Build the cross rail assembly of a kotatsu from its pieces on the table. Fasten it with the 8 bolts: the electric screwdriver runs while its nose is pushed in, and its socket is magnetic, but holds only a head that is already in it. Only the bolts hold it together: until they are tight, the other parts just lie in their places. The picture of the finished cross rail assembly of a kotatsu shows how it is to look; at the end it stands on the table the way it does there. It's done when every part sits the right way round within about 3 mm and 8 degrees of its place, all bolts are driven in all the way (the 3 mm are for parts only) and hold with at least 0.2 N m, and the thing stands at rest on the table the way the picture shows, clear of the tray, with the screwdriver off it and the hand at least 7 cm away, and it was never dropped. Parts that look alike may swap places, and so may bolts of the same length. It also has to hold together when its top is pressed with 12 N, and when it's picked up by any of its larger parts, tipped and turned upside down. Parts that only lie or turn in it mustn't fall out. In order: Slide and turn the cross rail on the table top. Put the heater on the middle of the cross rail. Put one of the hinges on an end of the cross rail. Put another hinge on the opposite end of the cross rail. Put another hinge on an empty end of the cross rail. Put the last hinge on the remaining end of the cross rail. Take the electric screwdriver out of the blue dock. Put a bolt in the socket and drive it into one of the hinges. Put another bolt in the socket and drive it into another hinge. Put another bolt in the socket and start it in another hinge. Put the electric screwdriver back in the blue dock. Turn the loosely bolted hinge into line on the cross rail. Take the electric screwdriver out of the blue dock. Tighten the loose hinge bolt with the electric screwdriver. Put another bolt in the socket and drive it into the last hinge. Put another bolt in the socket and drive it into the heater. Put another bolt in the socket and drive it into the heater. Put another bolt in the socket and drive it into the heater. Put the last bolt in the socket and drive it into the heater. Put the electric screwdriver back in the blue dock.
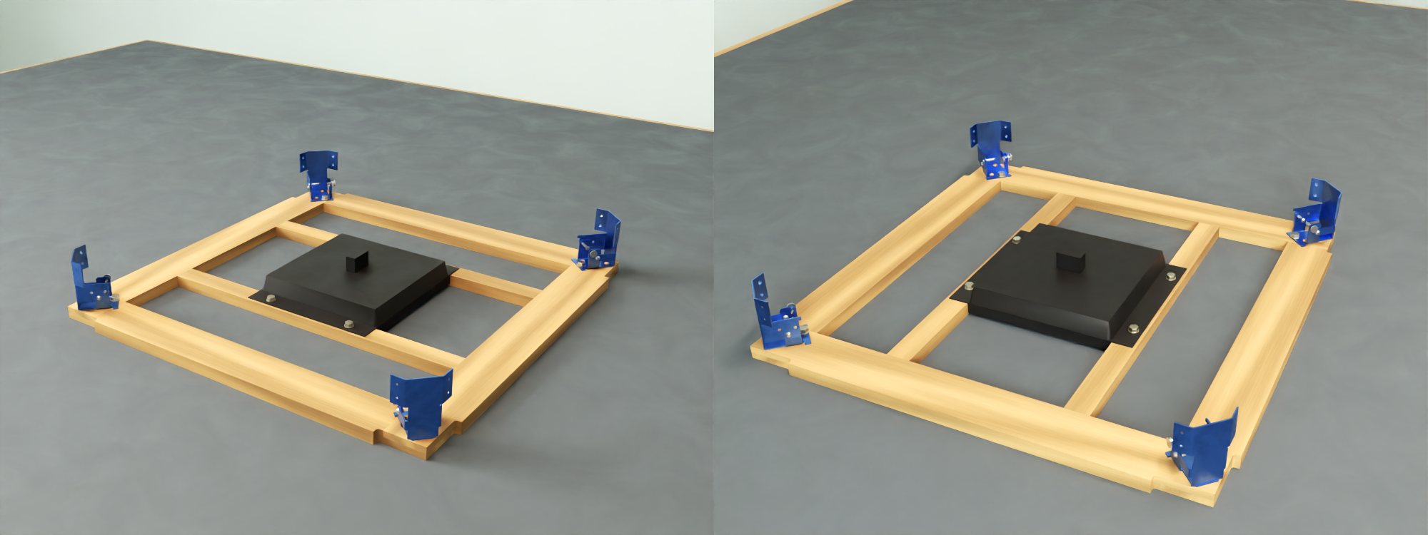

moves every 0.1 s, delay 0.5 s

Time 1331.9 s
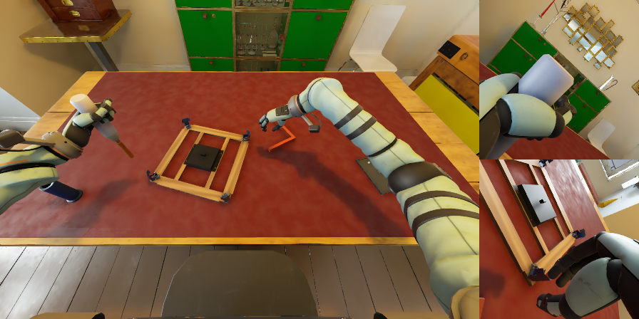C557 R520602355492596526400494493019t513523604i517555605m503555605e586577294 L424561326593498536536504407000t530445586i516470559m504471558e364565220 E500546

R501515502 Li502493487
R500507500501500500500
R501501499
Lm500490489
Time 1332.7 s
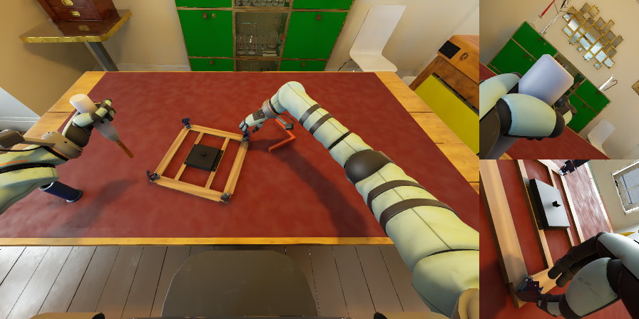C557 R508614361489595527403495476019t513523604i517555605m503555605e572581297 L425561326593498536536504407000t530445586i517470559m504471558e364565220 E500546

hold
hold
Lt498495496
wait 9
Lt498496498
hold
hold
Lm501490488
hold
hold
hold
Lm500490488
R501499499
R501502501
R502505502
R502507502500500501500
R501508502
R500506501
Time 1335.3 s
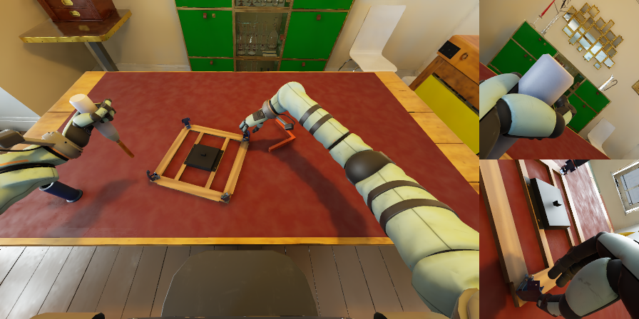C557 R508614361489595528403495477019t513523604i517555605m503556605e572581297 L425562326593498536536504407000t530445585i517470559m505471559e364565220 E500546

R500504501 Li501492487
R501502500
hold
Lm499490488
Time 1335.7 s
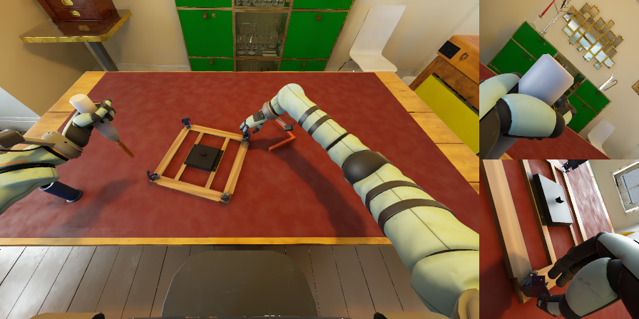C557 R509618362488595527403494476019t513523604i517555605m503555605e570582297 L425562326593498536536504407000t530445585i517470559m505471559e364565220 E500546

Lt499495497
hold
Rt500504500i500496500m500496500 Lm500490488
Rt500505500i500495500m500494500
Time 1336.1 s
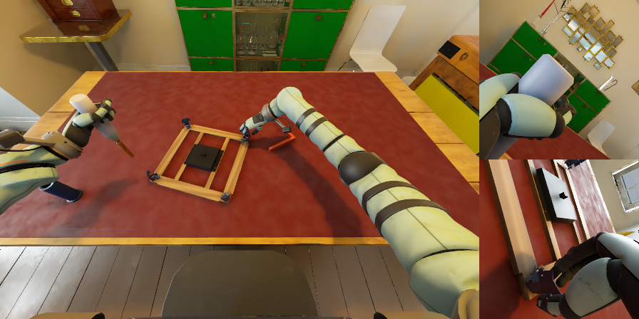C557 R508620363488595527403494477019t513523604i517555605m503555605e569582297 L425562326593498536536504407000t530445585i516470559m505471559e364565220 E500546

hold
Rt500505500i500495500m500494500
Rt500504500i500495500m500494500
Rt500504500i500495500m500494500 Lm501490488
Rt500504500i500494500m500494500
Rt500504500i500494500
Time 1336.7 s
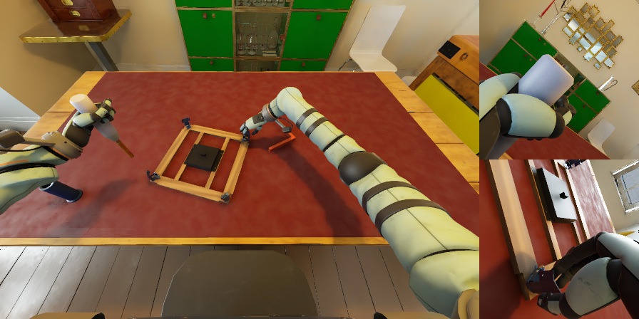C557 R508620363488595527403495477012t513527604i517552605m503552606e569582297 L425562326593498536536504407000t530445585i516470559m504471559e364565220 E500546

Rt500505500m500499499
Rt500501499i500497499m500497498
Rt500506498i500495498m500496498
Rt501511495i499492496m500494497
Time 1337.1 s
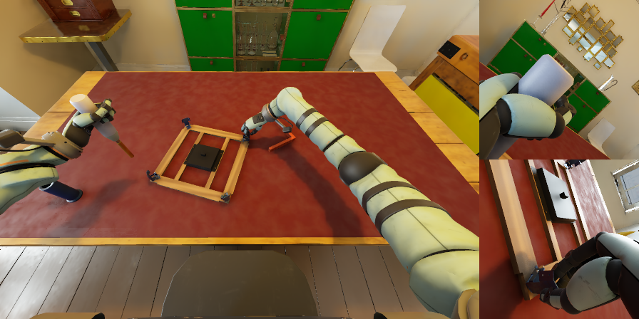C557 R508620363488595527403495476002t513531604i517547606m503545606e569582297 L425562326593498536536504407000t530445585i516470559m504471559e364565220 E500546

Rt501513495i499491496
Rm501494497 Li502493487
hold
Lm500490488
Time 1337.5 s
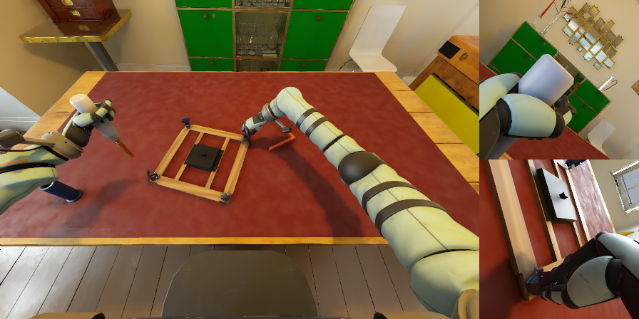C557 R508620363488595527403494476000t513533605i518544606m503544606e569582297 L425562326593498536536504407000t530445585i516470559m505471559e364565220 E500546

hold
hold
hold
hold
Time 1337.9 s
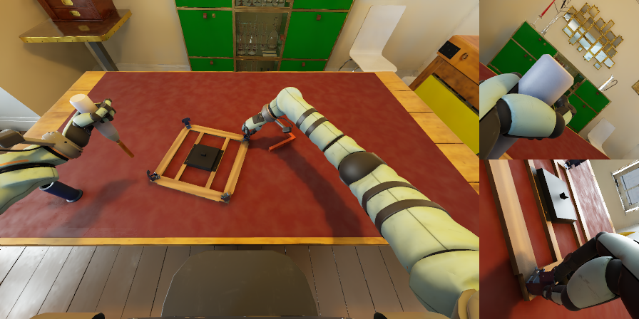C557 R508620363488595527403494476000t513534604i517543605m503543606e569582297 L425562326593498536536504407000t530445585i517470559m505471559e364565220 E500546

hold
Rt502512495
hold
hold
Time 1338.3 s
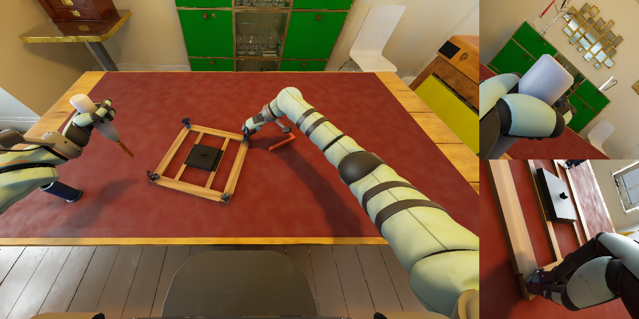C557 R508620363488595527403494476000t513534604i518543605m504543606e569582297 L425562326593498536536504407000t530445585i517470559m505471559e364565220 E500546

hold
hold
hold
Lt498494497
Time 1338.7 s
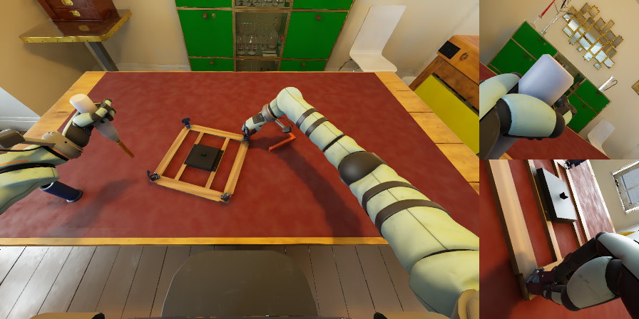C557 R508620363488595527403494476000t513534604i518543605m504543606e569582297 L425562326593498536536504407000t530445585i517470559m505471559e364565220 E500546

hold
hold
hold
hold
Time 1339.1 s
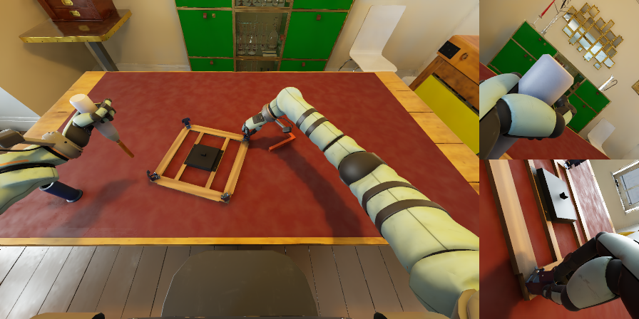C557 R508620363488595527403494476000t513535604i518543605m504543606e569582297 L425562326593498536536504407000t530445585i517470559m505471559e364565220 E500546

hold
hold
hold
hold
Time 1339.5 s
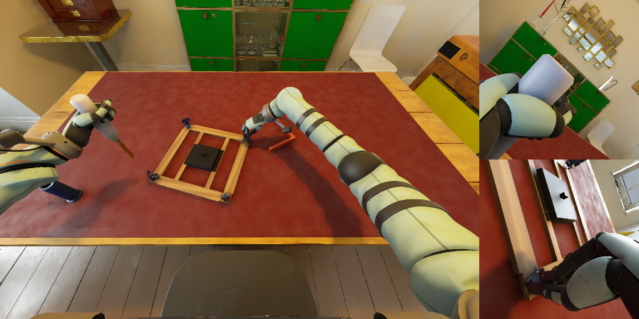C557 R508620363488595527403494476000t513535604i518543605m504543606e569582297 L425562326593498536536504407000t530445586i517470559m505471559e364565220 E500546

hold
Ri499491496
hold
Lm499490488
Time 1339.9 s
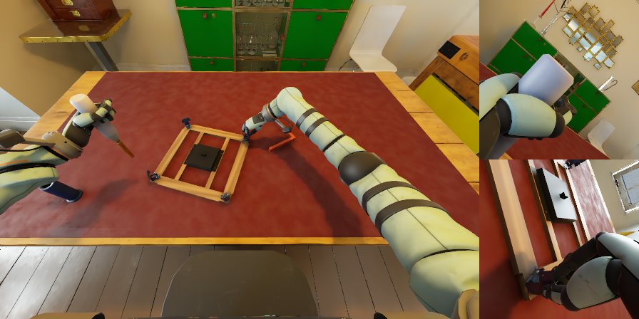C557 R508620363488595527403494476000t513535604i518543605m504543606e569582297 L425562326593498536536504407000t530445586i517470559m505471559e364565220 E500546

hold
Li501492487
Lm500490488
hold
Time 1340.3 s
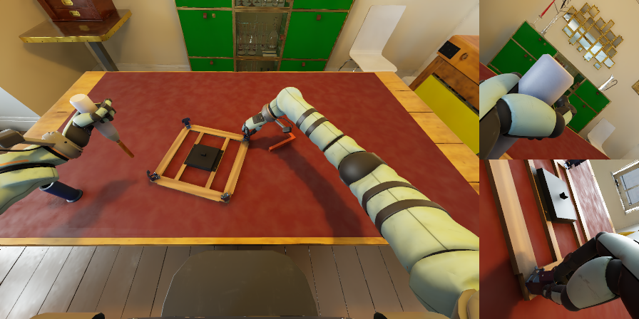C557 R508620363488595527403494476000t513535604i517543605m504543606e569582297 L425562326593498536536504407000t530445586i517470559m505471559e364565220 E500546

hold
hold
hold
Lm501490488
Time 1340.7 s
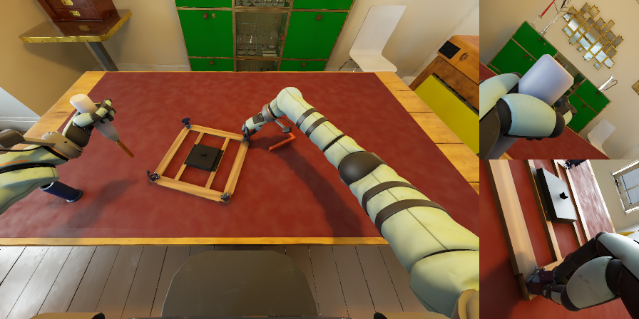C557 R508620363488595527403494476000t513535604i517543605m504543606e569582297 L425562326593498536536504407000t530445586i516470559m504471559e364565220 E500546

hold
hold
hold
Lt499495496
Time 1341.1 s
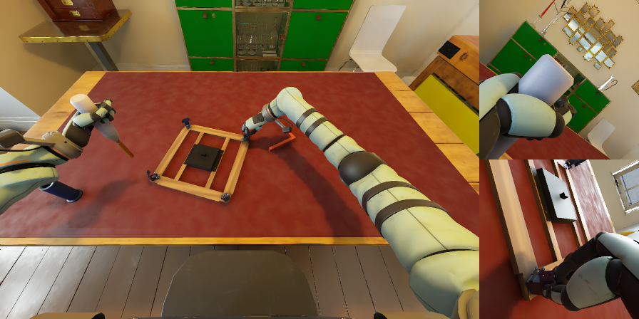C557 R508620363488595527403494476000t513535604i517543605m504543606e569582297 L425562326593498536536504407000t530445586i516470559m504471559e364565220 E500546

Rt501511495
hold
Rt500511496
hold
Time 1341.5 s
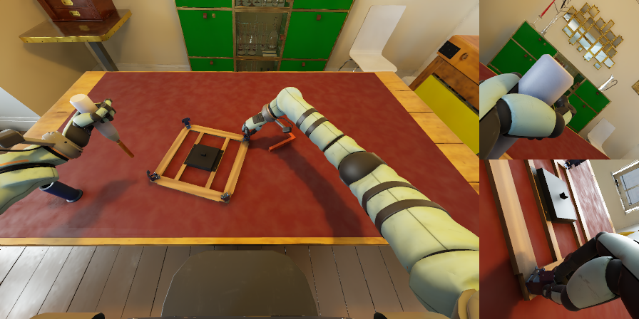C557 R508620363488595527403494476000t513535604i517543605m504543606e569582297 L425562326593498536536504407000t530445586i516470559m505471559e364565220 E500546

R501495499
R501490499
R502483499 Li502493486
R502478498501499500500i500490496 Lm500490488
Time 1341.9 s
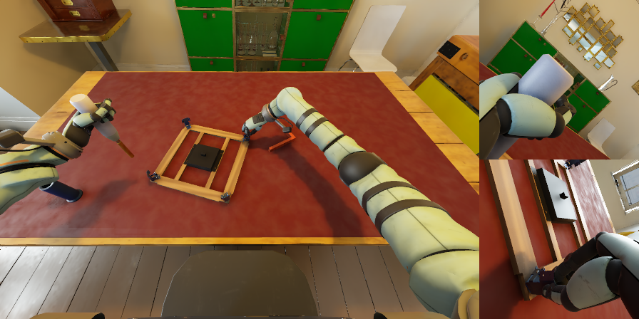C557 R508620363488595527403494476000t513535603i517543605m504543606e569582297 L425562326593498536536504407000t530445585i516470559m505471559e364565220 E500546

R501479499503492500500t501510496 Lt498496498
R499483500505484499500
R498491501506481499500
R499498501506480499500
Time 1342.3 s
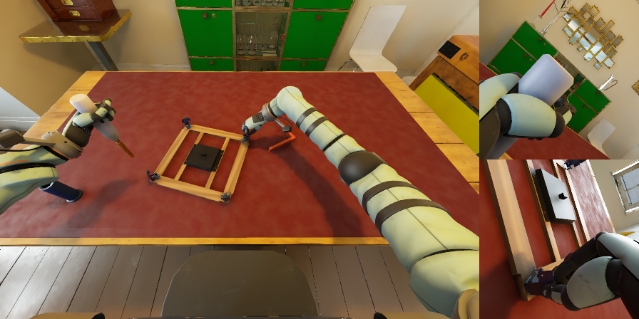C557 R508618363488595527403495476000t513535604i517544605m504543606e570581297 L425562326593498536536504407000t530445585i516470559m505471559e364565220 E500546

R500506500505486499500
R501514500503493500500
R502515499
R501512498
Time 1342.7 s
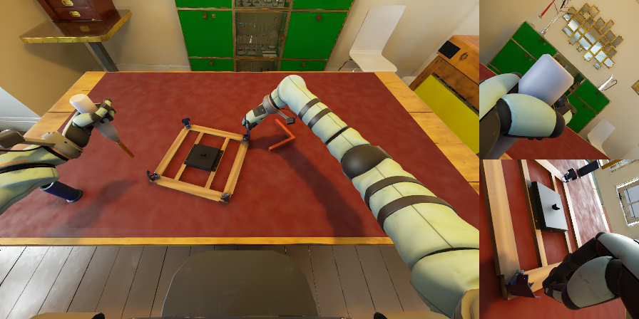C557 R508610364484594531408497461000t512538603i518540604m504541605e567576300 L424562326593498536536504407000t530445585i517470559m505471559e364565220 E500546

R501507498
hold
Rt502506498i499496498
Ri499495498
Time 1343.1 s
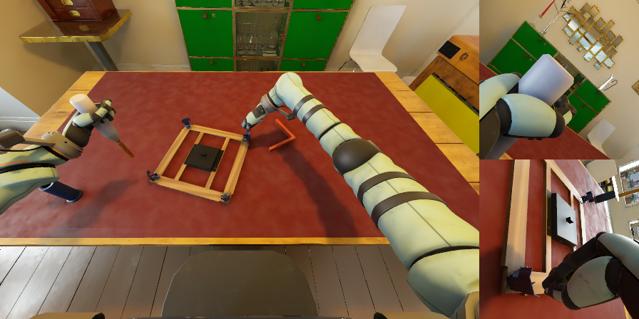C557 R507615365479592533417500445000t513538603i518540604m504541605e562576300 L425562326593498536536504407000t530445585i517470559m505471559e364565220 E500546

Rt502507497 Lt499495497
hold
Ri499493497
hold
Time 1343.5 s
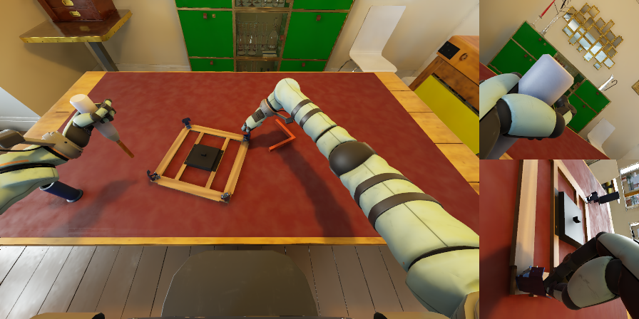C557 R507617365479592533417500445000t512539602i518540604m504541605e562577300 L425562326593498536536504407000t530445585i517470559m505471559e365565221 E500546

hold
L502498499
hold
hold
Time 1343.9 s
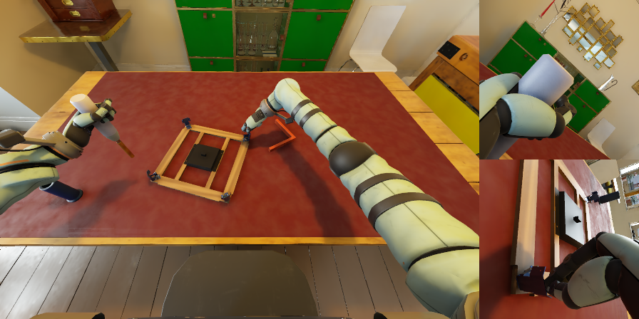C557 R507617365479592533417500445000t512540602i517541605m504542605e562577300 L425562326593498536536504407000t530445585i517470559m505471559e364565220 E500546

hold
hold
hold
Lt498495497i501492487
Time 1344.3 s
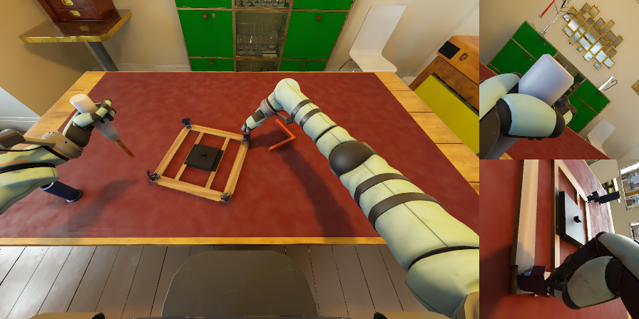C557 R507618365479592533417500445000t512540602i517541605m504542605e562577300 L425562326593498536536504407000t530445585i517470559m505471559e364565221 E500546

hold
hold
Lm499490488
hold
hold
hold
hold
Lm501490488
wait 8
Li502493487
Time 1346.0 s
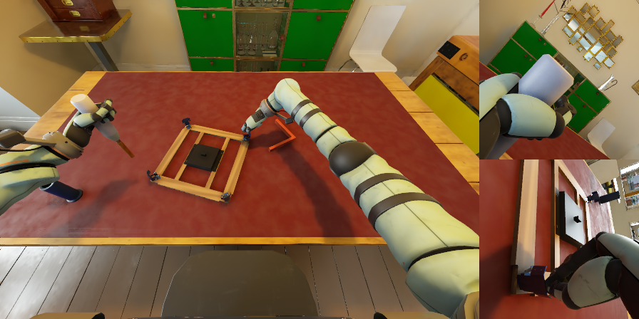C557 R507618365479592533417500445000t512540602i517541605m504542605e562577300 L425562326593498536536504407000t530445585i517470559m505471559e364565221 E500546

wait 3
R502497499t502503499i500497498m500499499
R502492499t501490501i501509501m499508500
R502484498t501478502i501520501m499518501
R501478498t501477502i501522501m500522501
R500479498t500481501m500515500
R501483498m500508500
R501490498i500503500
hold
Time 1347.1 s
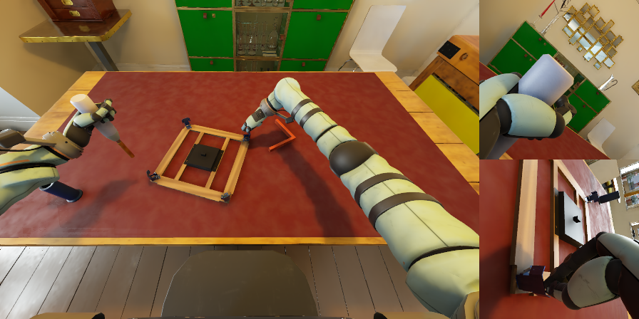C557 R507615365479592533417500445000t512537602i517544605m503545605e563576300 L425562326593498536536504407000t530445585i517470559m505471559e364565220 E500546

R501498499m500501500
Rt500500501
hold
hold
